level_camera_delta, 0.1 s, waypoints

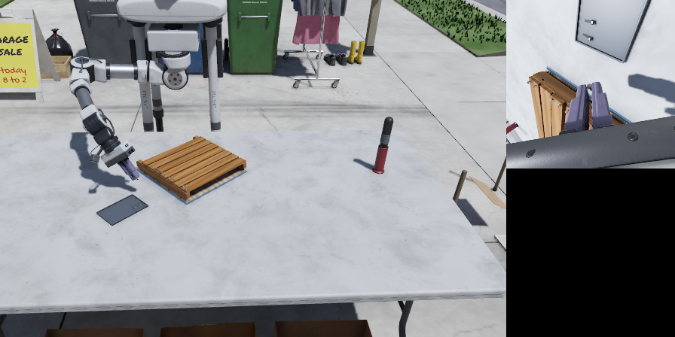R -402 887 1305, 55 82 -19, -79 58 20, 6. Base. Camera 1727, 1 54 84, 100 -2 0

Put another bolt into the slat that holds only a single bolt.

R509500510489479503494 B500499500
